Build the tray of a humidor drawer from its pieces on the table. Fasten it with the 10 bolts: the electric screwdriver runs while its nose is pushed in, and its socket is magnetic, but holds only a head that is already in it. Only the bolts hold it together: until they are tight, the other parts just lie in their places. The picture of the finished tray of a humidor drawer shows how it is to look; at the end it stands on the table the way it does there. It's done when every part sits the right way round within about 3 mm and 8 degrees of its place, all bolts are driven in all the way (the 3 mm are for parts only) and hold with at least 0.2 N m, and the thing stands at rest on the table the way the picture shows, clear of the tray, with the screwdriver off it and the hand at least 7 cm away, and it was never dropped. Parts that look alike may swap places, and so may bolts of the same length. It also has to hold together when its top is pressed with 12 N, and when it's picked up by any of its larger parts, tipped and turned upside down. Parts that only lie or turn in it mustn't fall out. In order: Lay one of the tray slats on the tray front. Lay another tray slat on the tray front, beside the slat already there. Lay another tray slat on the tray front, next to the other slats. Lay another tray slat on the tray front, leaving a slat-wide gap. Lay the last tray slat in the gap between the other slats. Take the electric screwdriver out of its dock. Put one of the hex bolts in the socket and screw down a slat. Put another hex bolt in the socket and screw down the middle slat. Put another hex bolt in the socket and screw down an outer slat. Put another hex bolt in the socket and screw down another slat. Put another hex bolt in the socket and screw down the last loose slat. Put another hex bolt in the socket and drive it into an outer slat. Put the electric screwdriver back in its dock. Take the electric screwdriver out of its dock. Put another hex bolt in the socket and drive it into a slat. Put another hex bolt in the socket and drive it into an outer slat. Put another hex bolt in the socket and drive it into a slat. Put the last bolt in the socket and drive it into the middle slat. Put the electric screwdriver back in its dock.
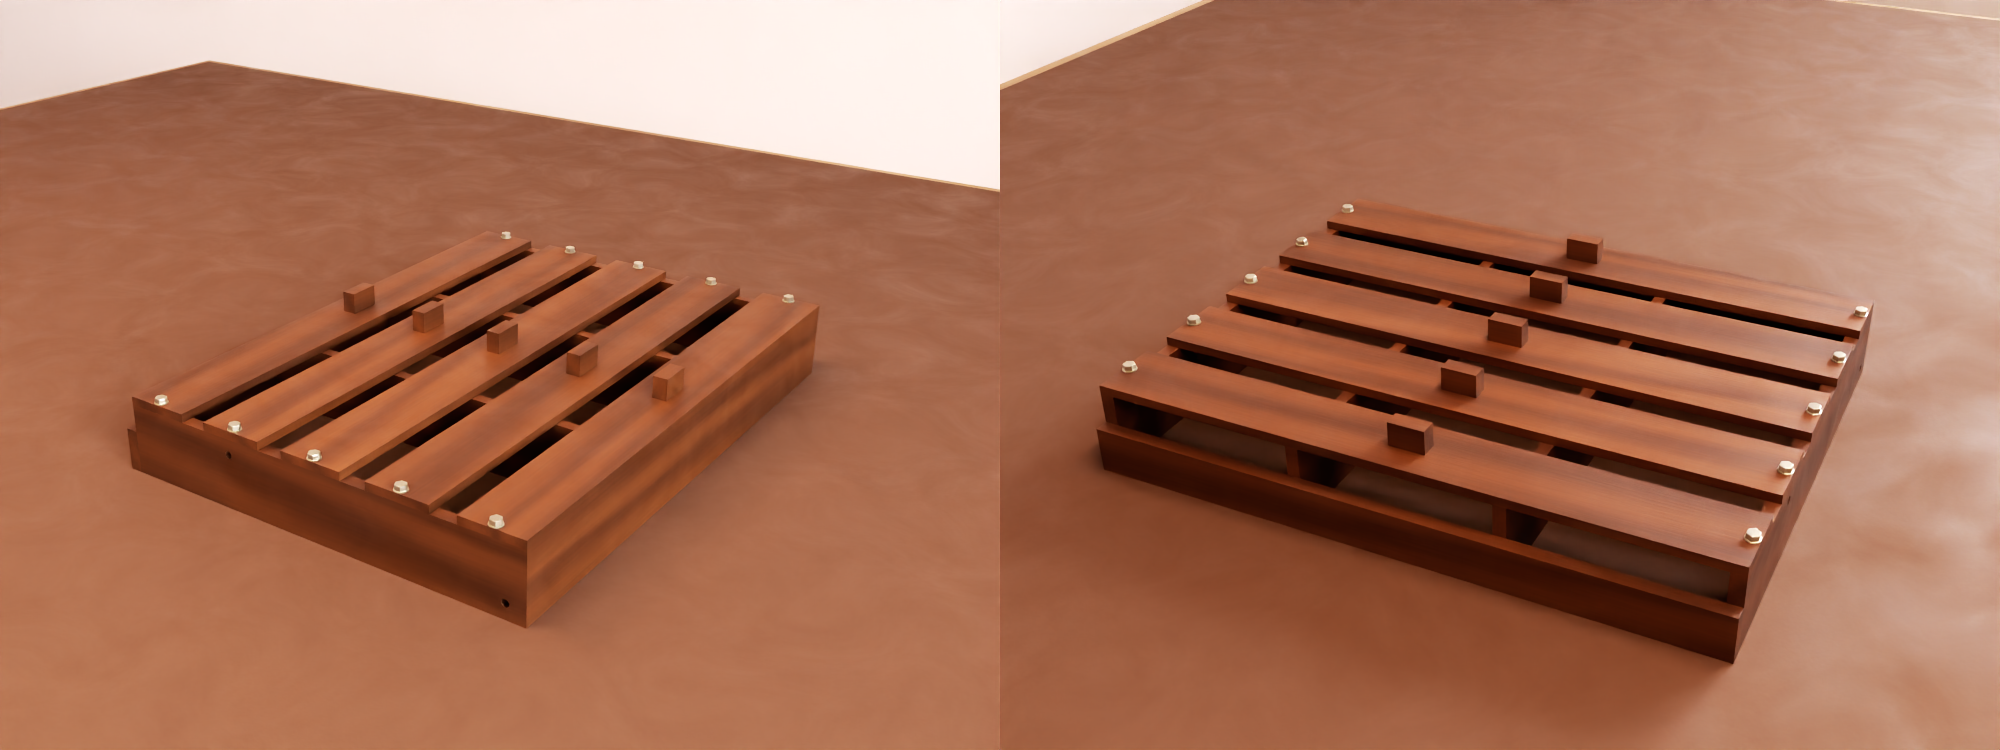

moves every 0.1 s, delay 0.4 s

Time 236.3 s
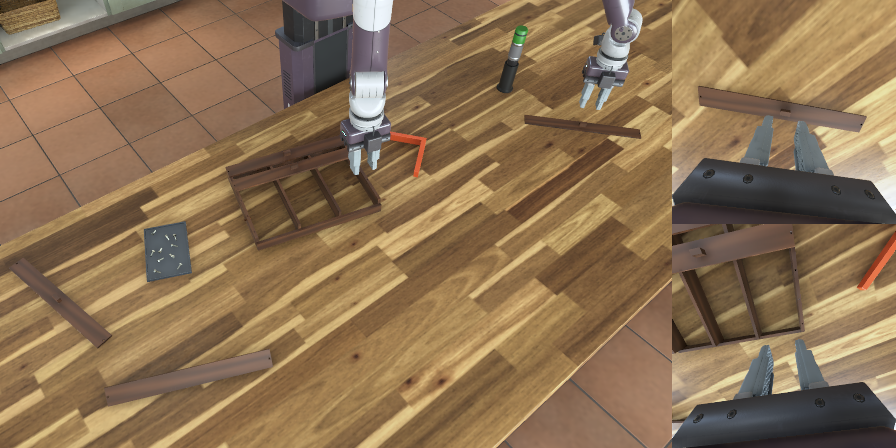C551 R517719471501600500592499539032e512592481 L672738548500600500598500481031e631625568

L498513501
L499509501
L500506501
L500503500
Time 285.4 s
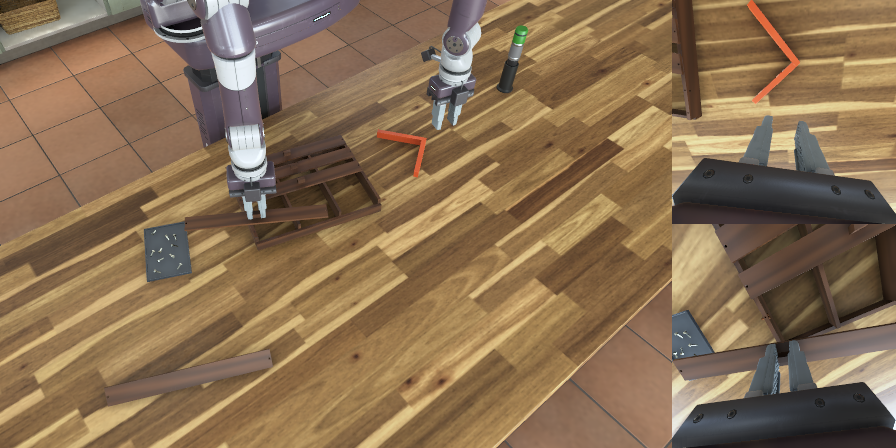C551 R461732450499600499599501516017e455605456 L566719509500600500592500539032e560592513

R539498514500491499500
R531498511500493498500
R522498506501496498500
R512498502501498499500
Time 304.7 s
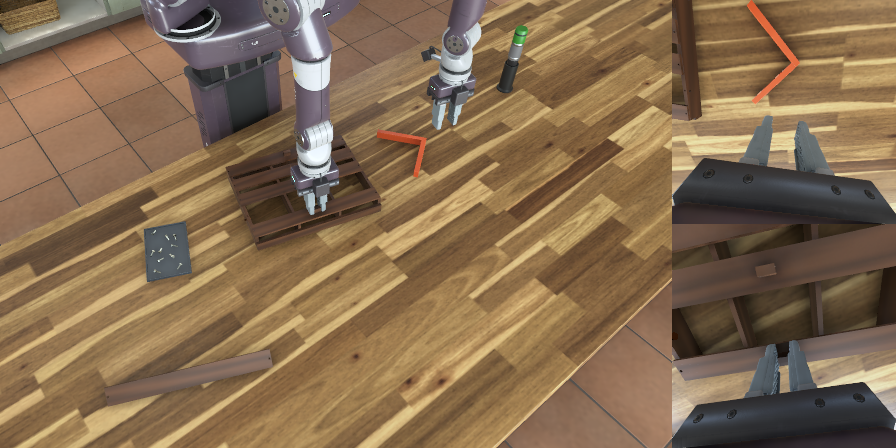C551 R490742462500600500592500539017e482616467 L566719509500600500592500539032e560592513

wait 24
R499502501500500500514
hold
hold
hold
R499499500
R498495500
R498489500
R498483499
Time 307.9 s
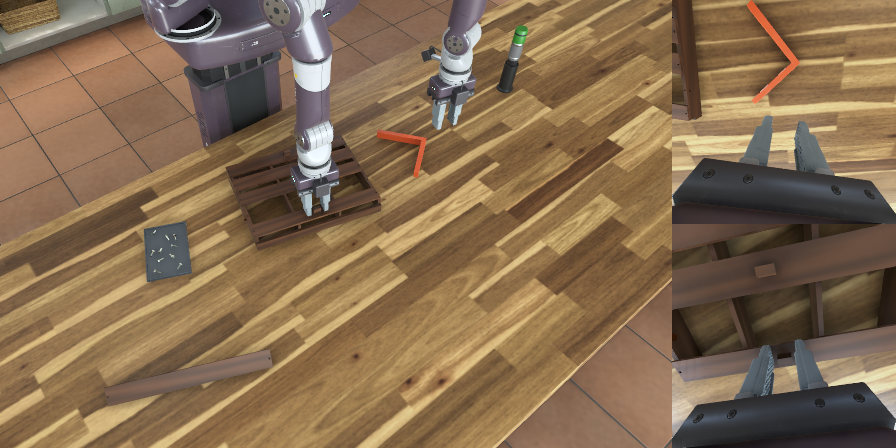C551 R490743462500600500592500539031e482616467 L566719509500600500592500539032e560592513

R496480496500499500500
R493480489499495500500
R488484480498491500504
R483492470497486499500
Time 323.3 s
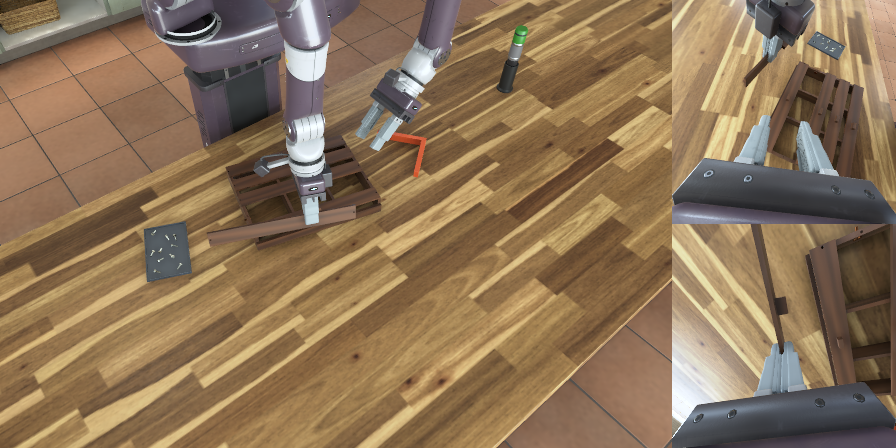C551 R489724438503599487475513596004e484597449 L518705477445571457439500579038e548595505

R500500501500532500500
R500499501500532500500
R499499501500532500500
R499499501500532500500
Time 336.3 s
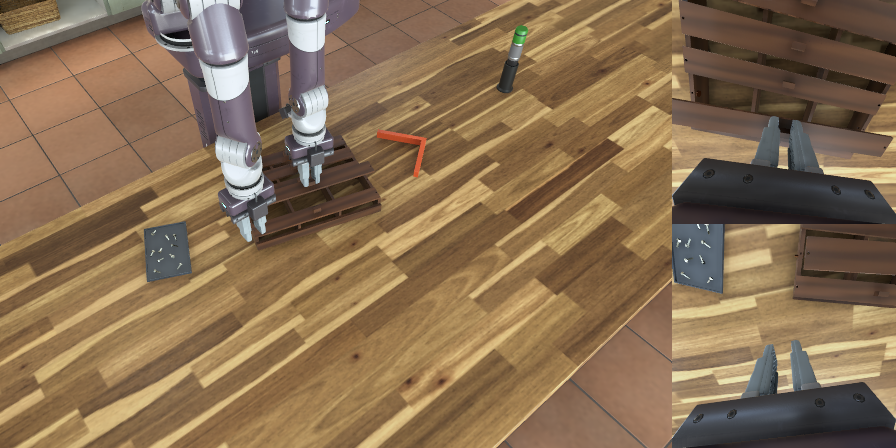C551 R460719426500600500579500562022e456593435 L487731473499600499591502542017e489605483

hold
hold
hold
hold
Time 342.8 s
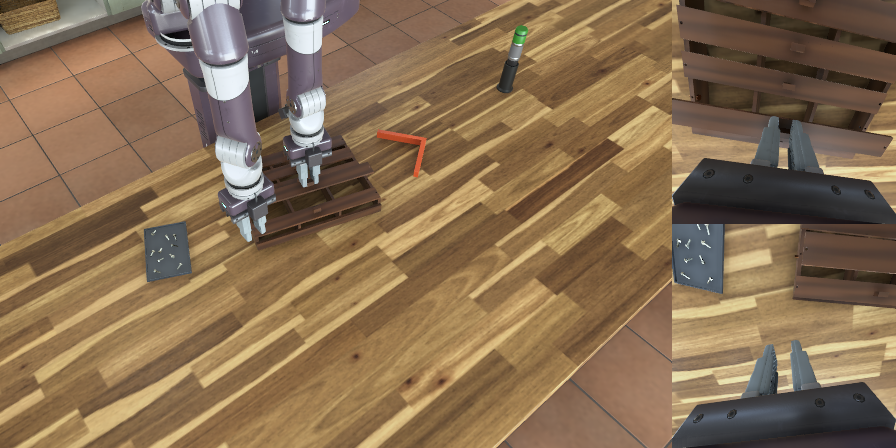C551 R460719426500600500579500562022e456593435 L486732473500600500592500539017e488605483

L499512502
L500508502
L500504501
L500502501
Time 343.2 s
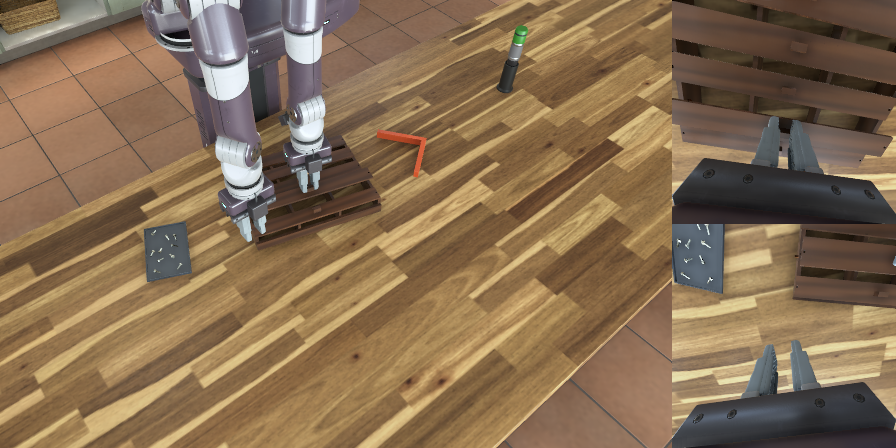C551 R460719426500600500579500562022e456593435 L486737474500600500592500539017e488611483

L500502501
hold
hold
hold
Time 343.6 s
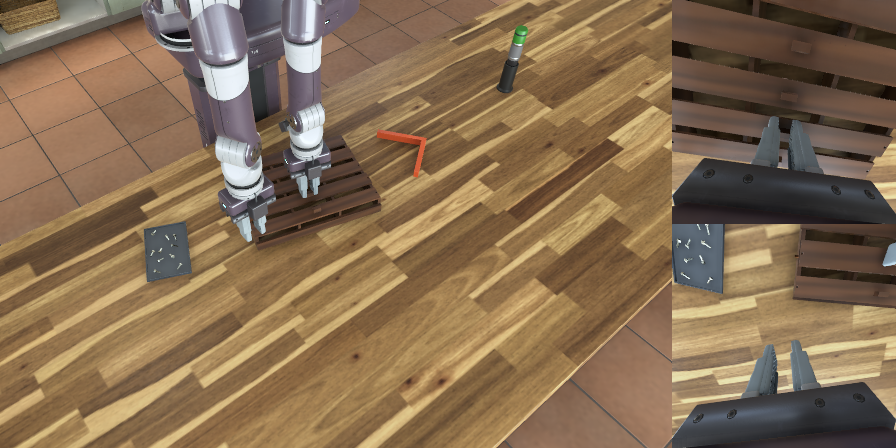C551 R460719426500600500579500562022e456593435 L486742474500600500592500539017e488615483

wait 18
L500500501500501500500
L499498501
L499499501
L500500501
L500501501
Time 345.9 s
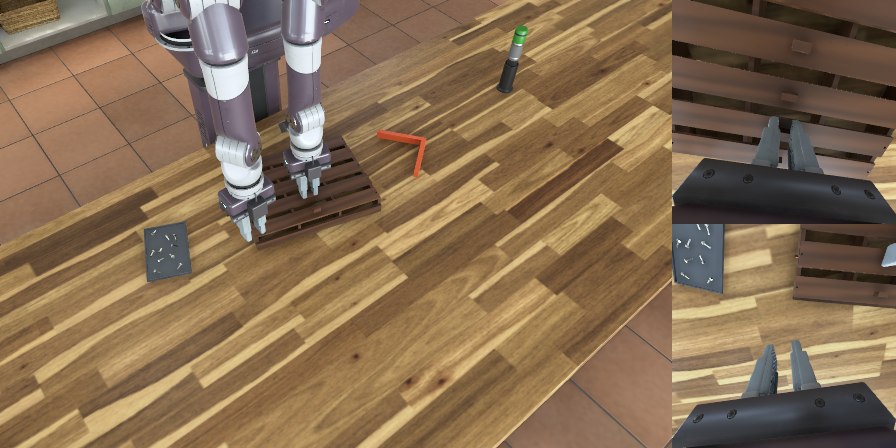C551 R460719426500600500579500562022e456593434 L486742474500600500592500539017e488615483

L500502502
hold
hold
hold
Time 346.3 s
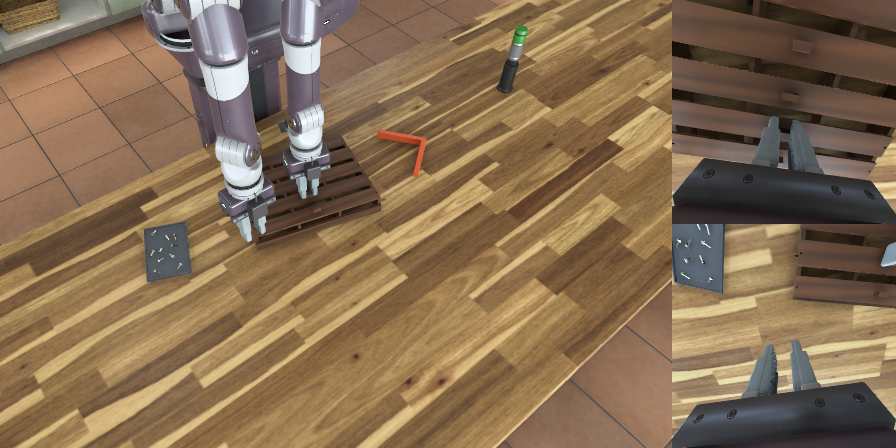C551 R460719426500600500579500562022e456593435 L485742474500600500592500539017e487615483

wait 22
L500500502
L499499503
L499499503500499500500
L500499502
L501500501
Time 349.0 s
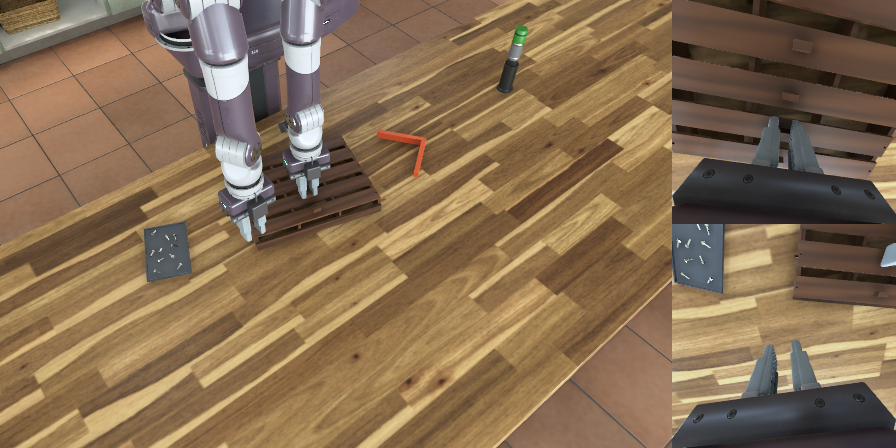C551 R460719426500600500579500562022e456593435 L485742474500600500592500539017e487615483

L501502501
hold
hold
hold
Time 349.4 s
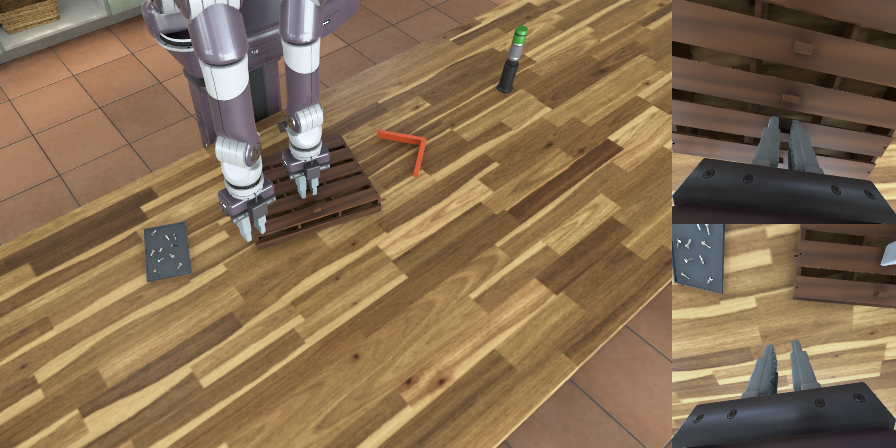C551 R460719426500600500579500562022e456593435 L485742474500600500592500539017e487615483

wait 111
L501502502500500500515
hold
hold
L500499501
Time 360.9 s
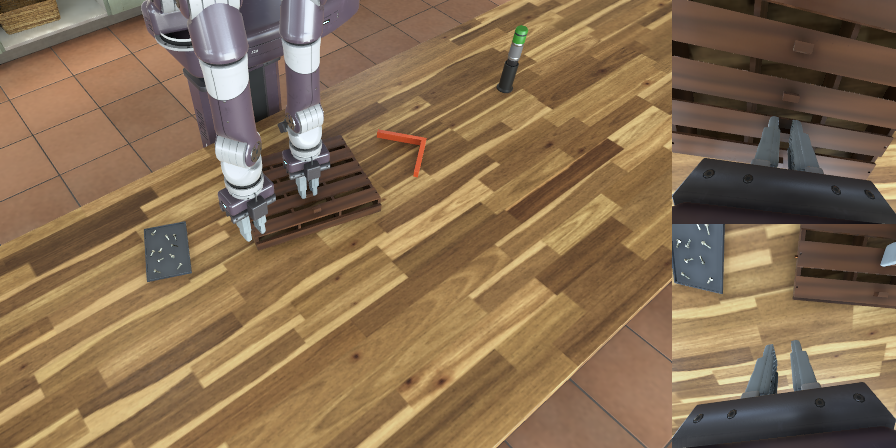C551 R460719426500600500579500562022e456593435 L485742474500600500592500539017e487615483

L500497501
L500494502
L500489503
L499482503
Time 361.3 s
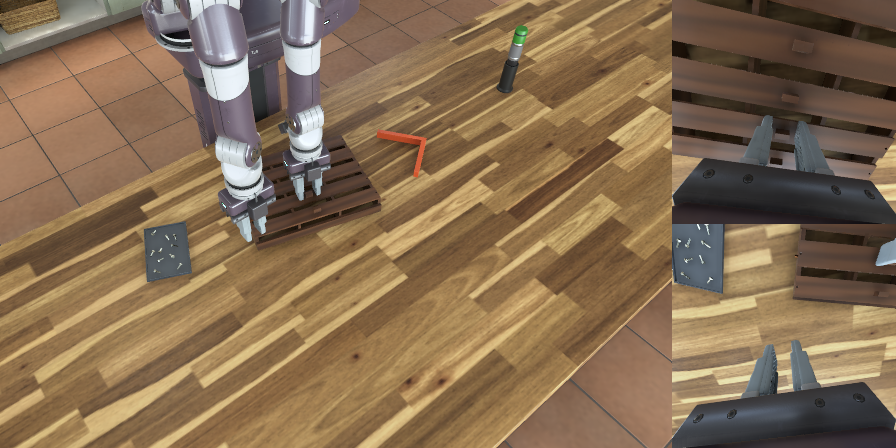C551 R460719426500600500579500562022e456593435 L485743474500600500592500539032e487616483

L502478504501500500500
L509478508503500502500
L517480515505500503500
L526483522507500504500
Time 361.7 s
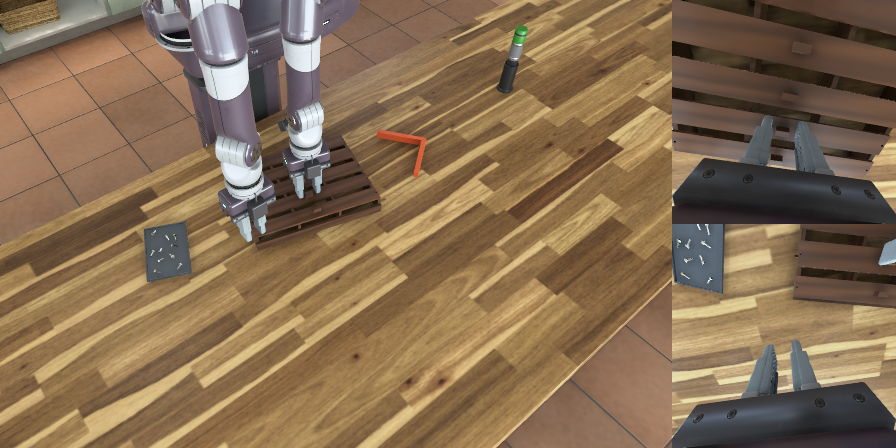C551 R460719426500600500579500562022e456593435 L485740474500600500592500539032e487614483

L531484527508500505500
L529479528506500504500
L524472527504500502500
L521465524
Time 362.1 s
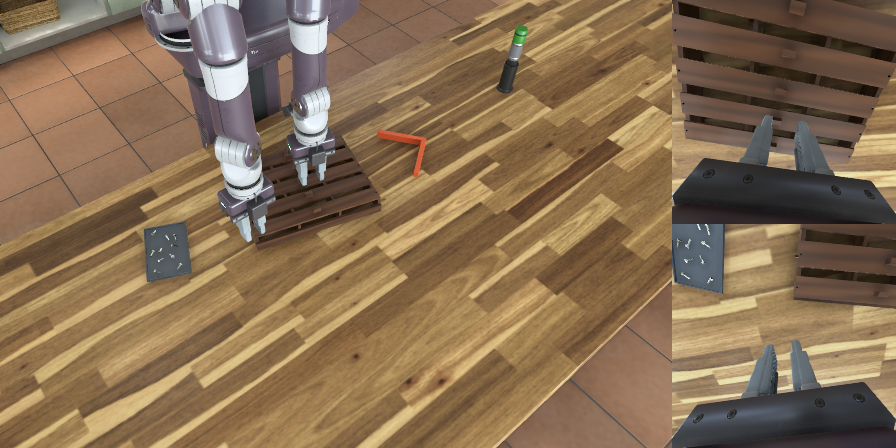C551 R460719426500600500579500562022e456593435 L489731477497600504592501539032e491604483

L518460520502500500500
L516459517
L516462517
L519466517
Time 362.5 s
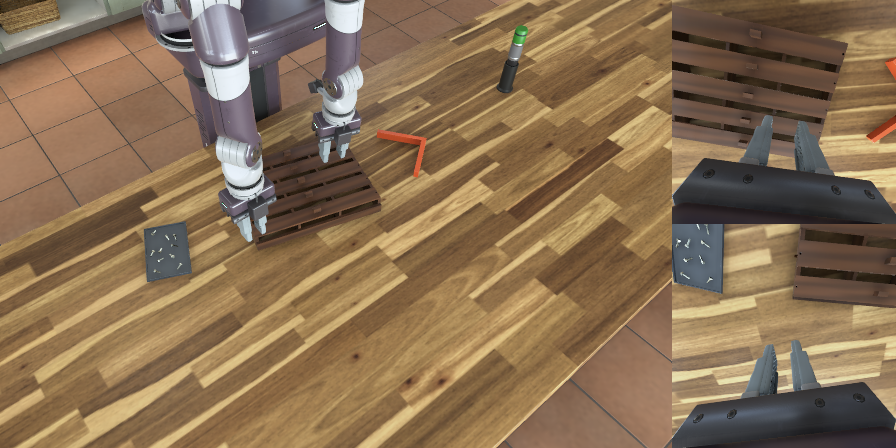C551 R460719426500600500579500562022e456593435 L500721487491599512592503539032e505595487

L524473520500499499524
L531482526
L535491530500498499500
L537497529500497498500e530496520
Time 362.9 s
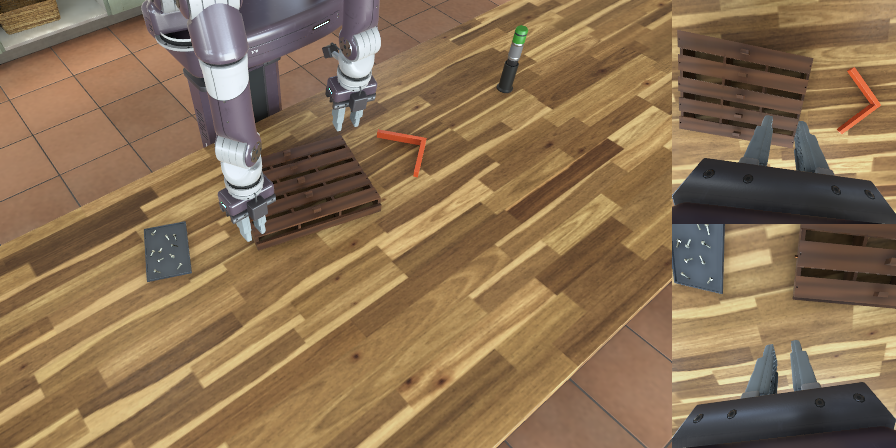C551 R460719426500600500579500562022e456593434 L508704494491599513592503539032e512578495

L537500528499497498500
L536500529499497498500
L535500529500497498500
L536501530500498497500
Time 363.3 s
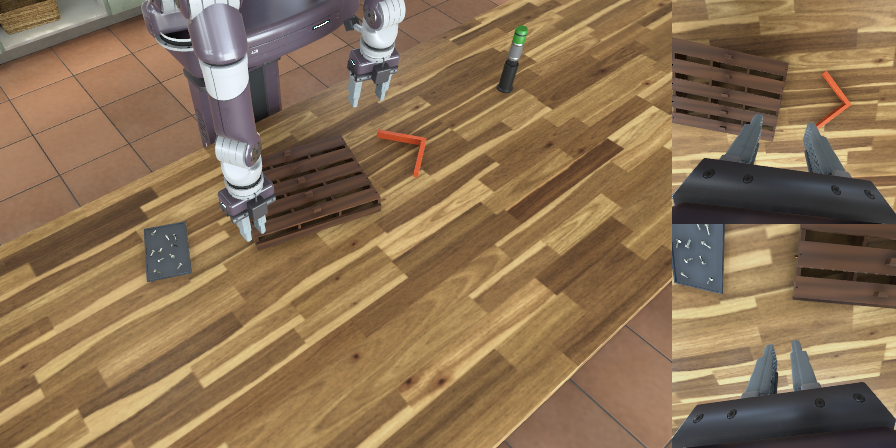C551 R460719426500600500579500562022e456593434 L520695504491599512591503541056e522570505

L538500531499498498500
L539498529499497498500
L539498529500497498500
L540498529500497497500
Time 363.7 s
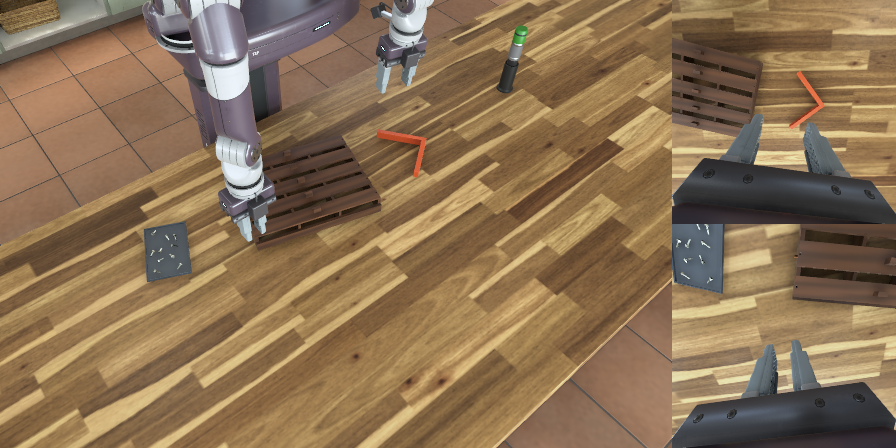C551 R460719426500600500579500562022e456593435 L536696516492599510589502545056e536569516

L539499529499497497500
L538499528499497498500
L538498528500497498500
L539497529500497498500
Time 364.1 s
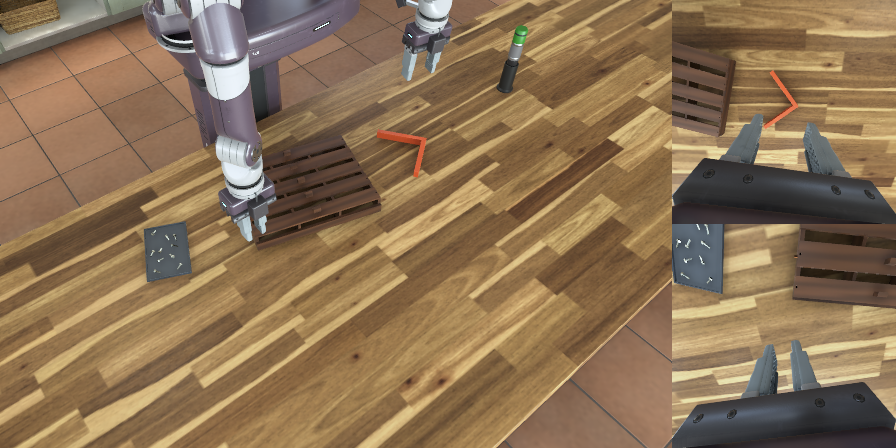C551 R460719426500600500579500562022e456593435 L550696528494599508588502548056e549570529

L539497530500498498500
L540498531499498498500
L540499531499497498500
L538499530499497498500
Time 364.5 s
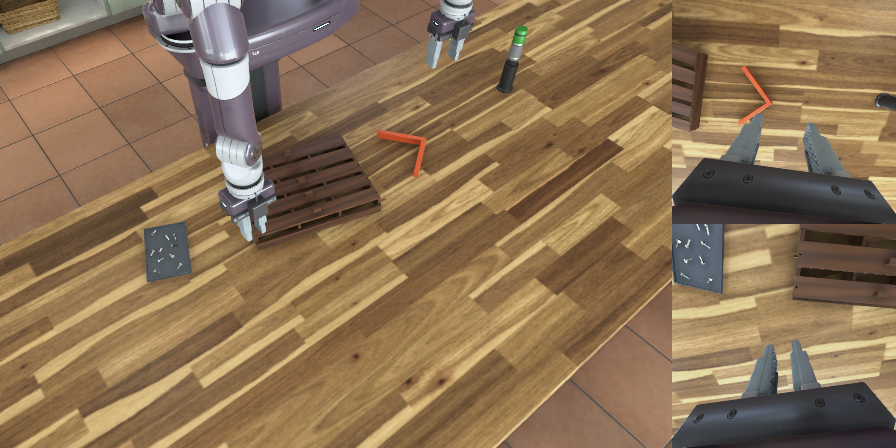C551 R460719426500600500579500562022e456593434 L568696542496600505585501552056e557571542

L537498528500497498500
L539499529500497498500
L539500529499497498500
L539500529499497498500
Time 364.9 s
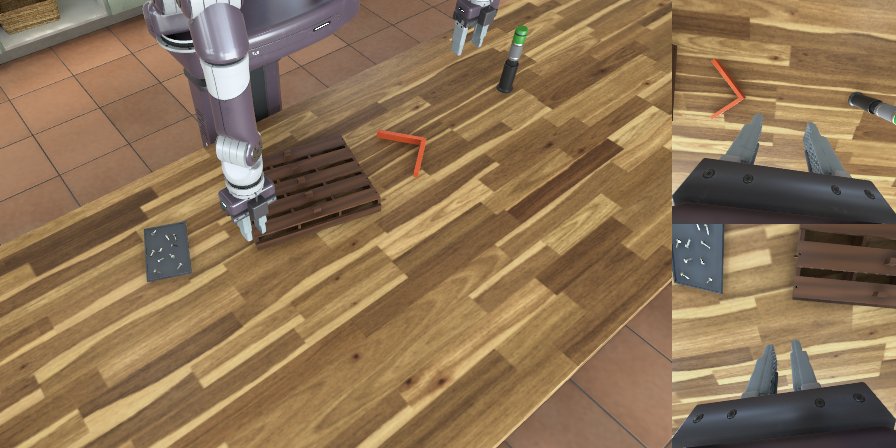C551 R460719426500600500579500562022e456593434 L584696555497600503583500555056e562573554

L538500530
L537501530499498498500
L535503529
L535503529500499499500
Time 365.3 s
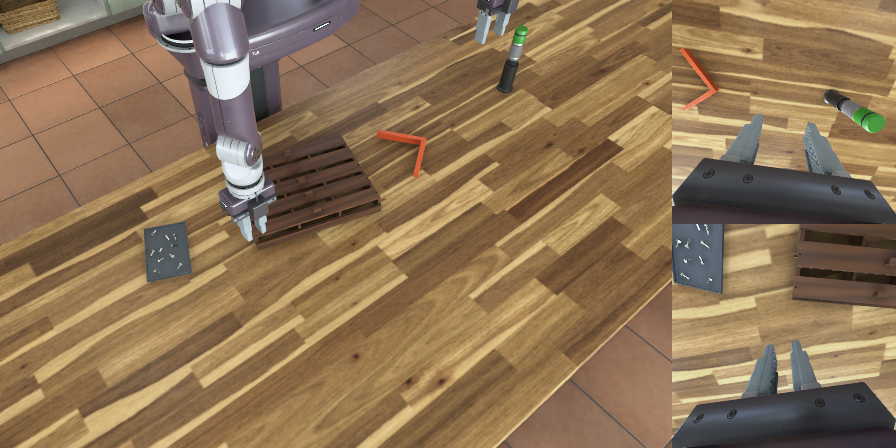C551 R460719426500600500579500562022e456593434 L600696567499600502581500559056e566578563

L532502525
L523501518
L514500512
L506499505
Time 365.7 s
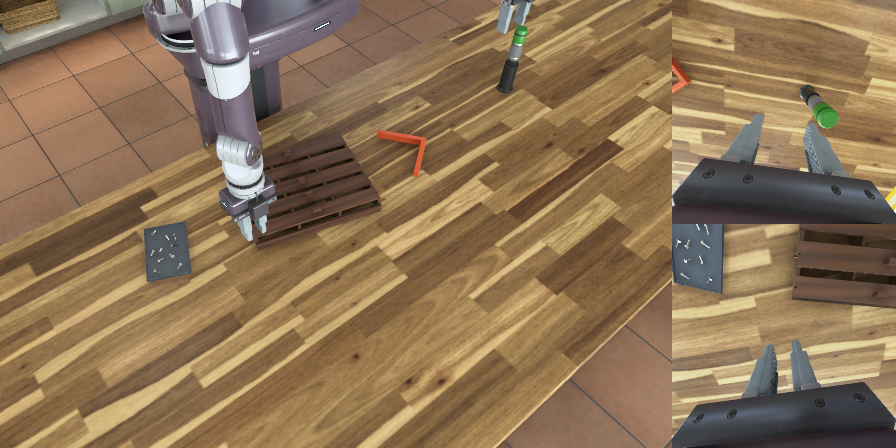C551 R460719426500600500579500562022e456593434 L616697580500600500579500561056e571587571

hold
hold
hold
L499499501
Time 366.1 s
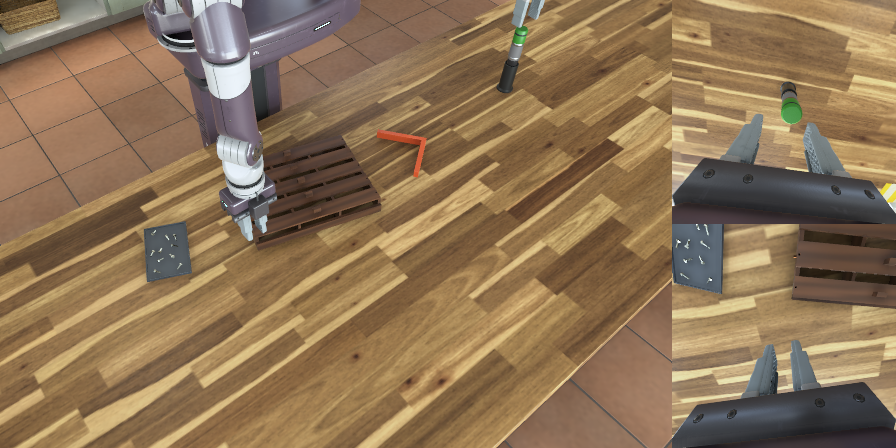C551 R460719426500600500579500562022e456593434 L627698588500600500579500561056e575596575

hold
hold
hold
hold
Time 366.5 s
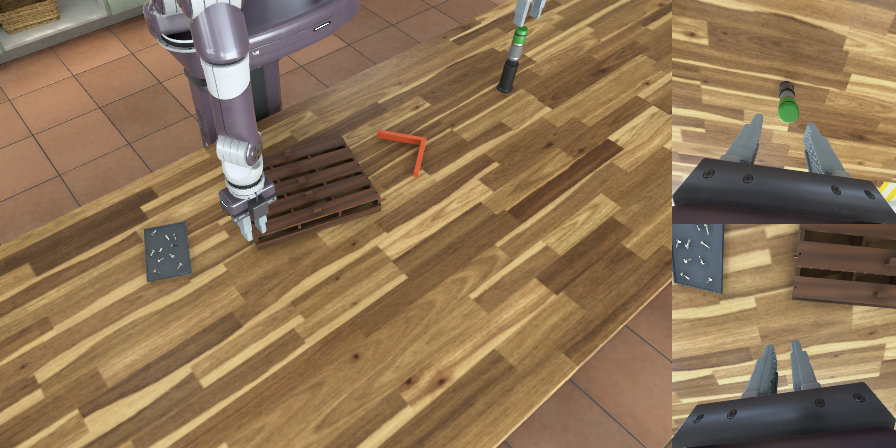C551 R460719426500600500579500562022e456593434 L627698588500600500579500561056e575596575

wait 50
L498500501
L498503502
L498508503
L498514505500499499500
L498521506
L499528504
L499531501
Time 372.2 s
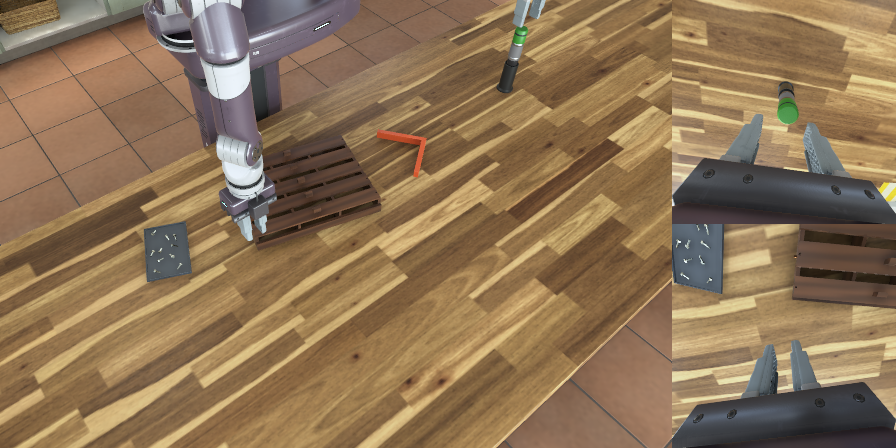C551 R460719426500600500579500562022e456593434 L627698589500600500579500561056e575596576

L499532500
L499529500
L499524500
L499518500
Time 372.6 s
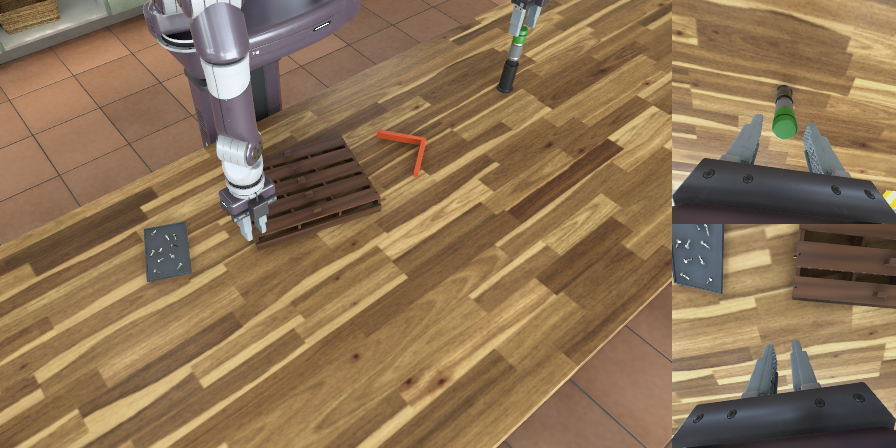C551 R460719426500600500579500562022e456593434 L627708591501600500579499562056e577603577

L499511500
L499504500
L499500500
hold
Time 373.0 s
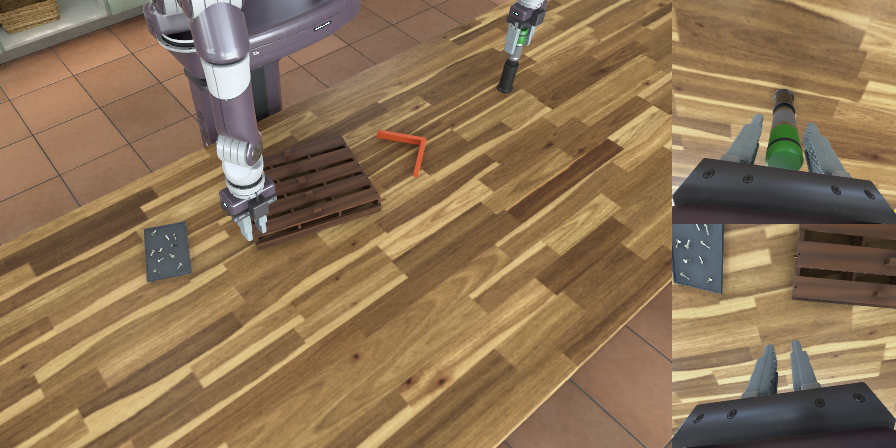C551 R460719426500600500579500562022e456593434 L627721591501600500578499562056e579614578

hold
L499499501500500500460
L499499501500500500460
L499499500500500500460
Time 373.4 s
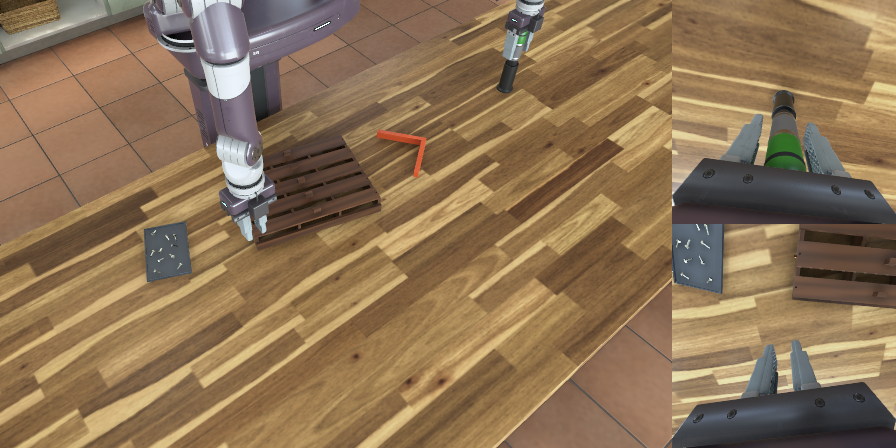C551 R460719426500600500579500562022e456593434 L627724591501600500578499562056e580617578

hold
hold
hold
hold
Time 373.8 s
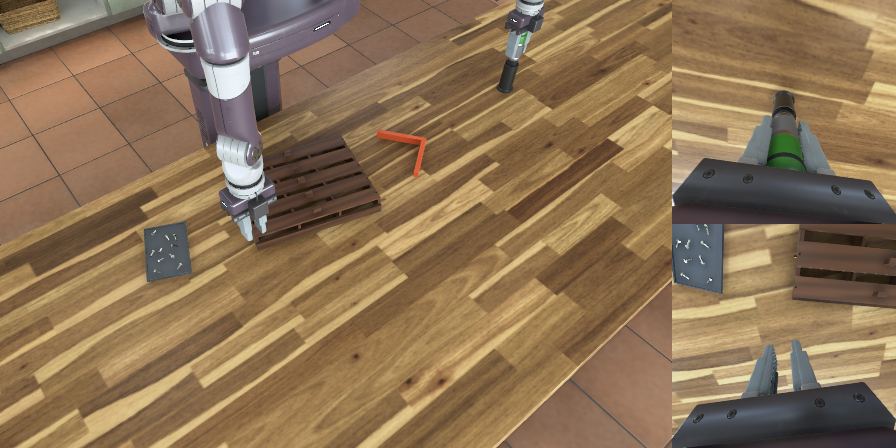C551 R460719426500600500579500562022e456593434 L627724591501600500578499562034e580617578

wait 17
R499500500501500499500 L499497500
R500500500504501498500 L498493501
R502502500507503497500 L498485501
R502505501509507497500 L499476500
R501506500508514498488 L499468500
R502505498505522500500 L498462501
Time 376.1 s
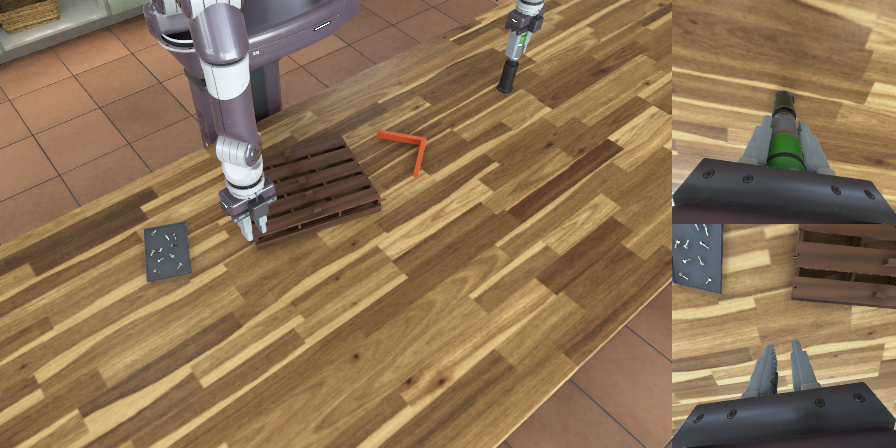C551 R461719426501600501579499562022e456593434 L627724591501600500579499562034e580617578

R503505497501528503500 L498459501
R503505497499531504500 L498455501
R503506496499532504500 L494459497499500501500
R502506496499533504500 L490467491
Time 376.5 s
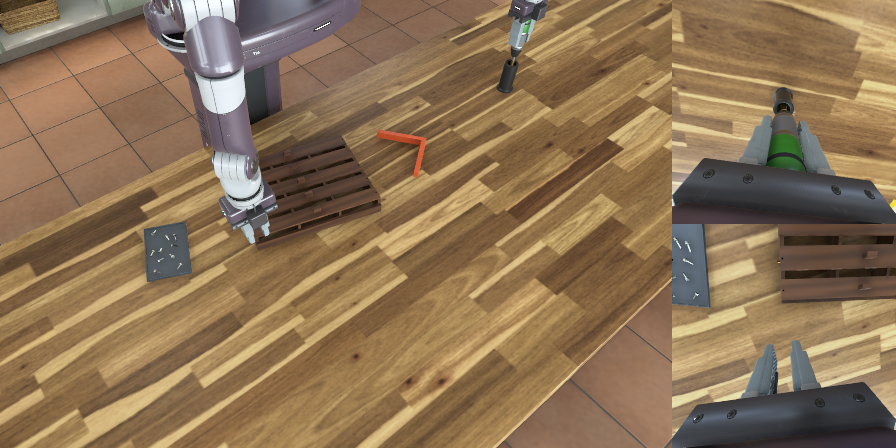C551 R462721426505599512587490548010e454595431 L627714591501600501579499562034e579609578

R502507496498532504500 L484478483498500502500
R502507496498533504500 L477488475497501504500
R503507496498533503500 L472495470496501504500
R503507497498532502500 L470496467496500504500
